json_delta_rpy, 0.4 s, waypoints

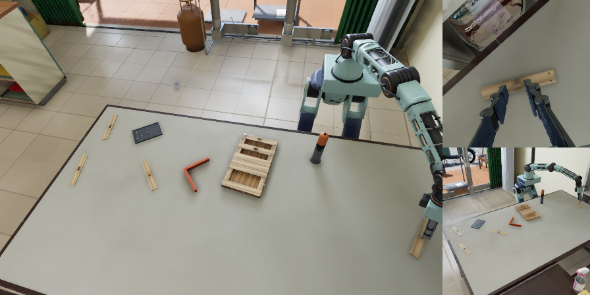R 726 286 68, 13 25 -96, 89 -45 0, 34. Base. Camera 1197 -277 1025, -57 -21 -80, -25 97 -8

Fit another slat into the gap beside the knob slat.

{"arm": {"position": {"x": 4.0, "y": 8.8, "z": -39.4}, "rotation": {"roll": 0.0, "pitch": 0.0, "yaw": -0.5}}, "base": {"forward": 0.0, "left": 0.2, "turn_left": 0.0}}
